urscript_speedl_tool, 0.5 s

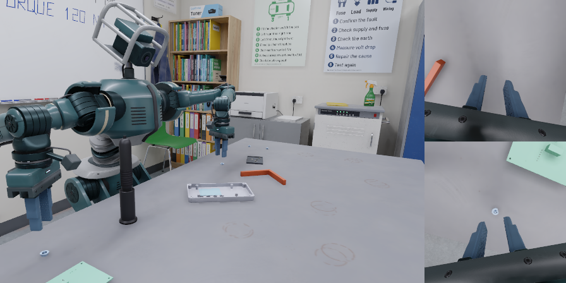R -350 296 540, 1 100 0, 5 0 -100, 30. L 45 308 1166, 0 100 -1, -66 1 75, 30. Base. Camera 379, 1 22 98, 100 -2 0

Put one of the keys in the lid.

speedl(in_tool([0.000, 0.000, 0.000, 0.00, 0.00, 0.00]), a=5) # right
rq_move(185) # right
speedl(in_tool([-0.106, 0.074, 0.029, -0.01, 0.00, -0.10]), a=5) # left
rq_move(185) # left
set_base([0.000, 0.000, 0.000])
